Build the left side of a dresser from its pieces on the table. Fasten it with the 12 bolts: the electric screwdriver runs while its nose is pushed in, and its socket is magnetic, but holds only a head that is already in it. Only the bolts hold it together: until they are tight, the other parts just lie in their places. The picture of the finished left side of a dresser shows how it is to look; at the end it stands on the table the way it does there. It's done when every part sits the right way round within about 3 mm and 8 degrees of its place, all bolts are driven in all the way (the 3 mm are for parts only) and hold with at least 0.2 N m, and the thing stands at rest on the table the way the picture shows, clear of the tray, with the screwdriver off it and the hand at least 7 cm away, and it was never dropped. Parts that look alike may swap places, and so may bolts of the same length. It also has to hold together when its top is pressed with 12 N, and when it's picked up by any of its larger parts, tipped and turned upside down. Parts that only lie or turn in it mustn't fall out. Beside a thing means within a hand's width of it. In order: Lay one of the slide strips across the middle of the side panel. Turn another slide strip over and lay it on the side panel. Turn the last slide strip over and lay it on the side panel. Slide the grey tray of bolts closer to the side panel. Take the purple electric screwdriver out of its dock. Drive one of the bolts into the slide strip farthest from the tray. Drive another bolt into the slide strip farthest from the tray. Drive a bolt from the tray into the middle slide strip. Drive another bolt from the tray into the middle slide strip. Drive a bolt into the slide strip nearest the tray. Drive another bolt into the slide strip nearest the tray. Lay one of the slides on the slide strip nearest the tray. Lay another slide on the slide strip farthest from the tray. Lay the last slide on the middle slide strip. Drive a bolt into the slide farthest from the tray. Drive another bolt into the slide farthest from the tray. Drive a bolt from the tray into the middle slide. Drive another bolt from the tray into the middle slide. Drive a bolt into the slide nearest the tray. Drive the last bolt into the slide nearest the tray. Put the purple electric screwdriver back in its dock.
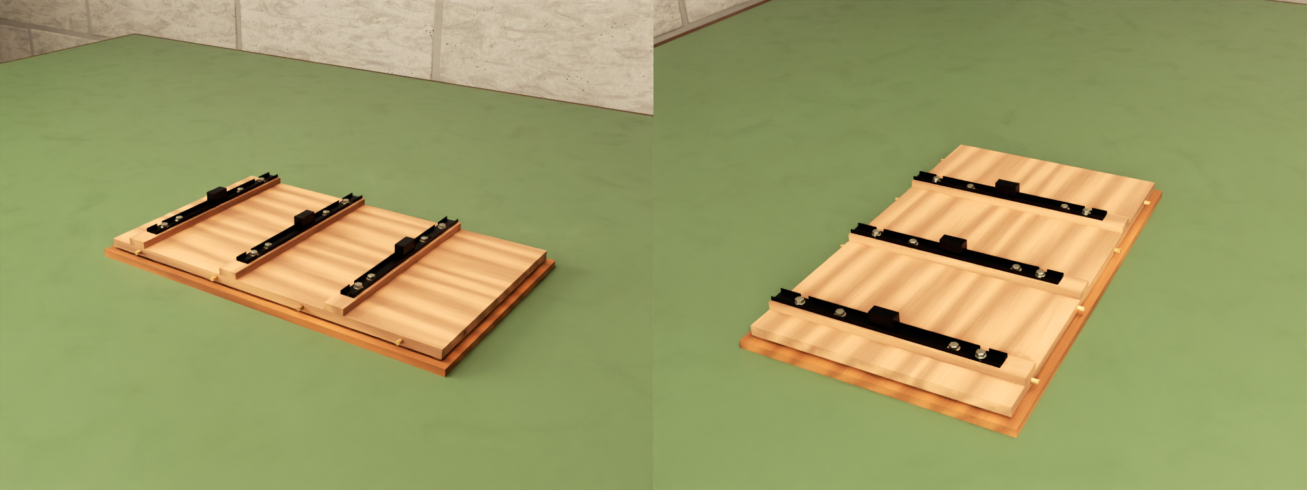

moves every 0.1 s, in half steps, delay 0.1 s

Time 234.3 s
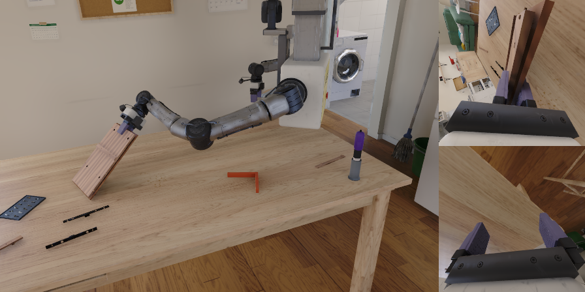C526 R545668750498600499534501594094e620618779 L385648588445561444545579542016e470638565

L535490595505480496500
L533490594507484498500
L530486592508486496500e496478580
L528484585509488495500
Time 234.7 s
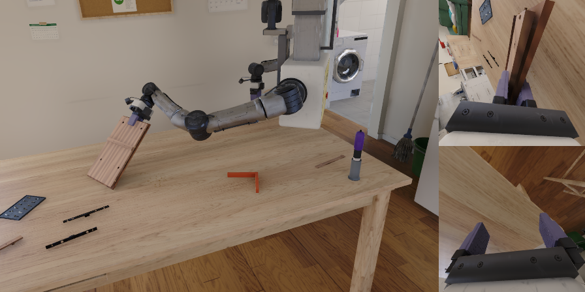C526 R545668750498600499534501594094e620618779 L392646608455564438540577551016e469635584

L529482583511488496500e499464563
L535484583511492496500e494438544
Re500500500 L540482582511494496500e493424532
L543482579511496496500e497430530
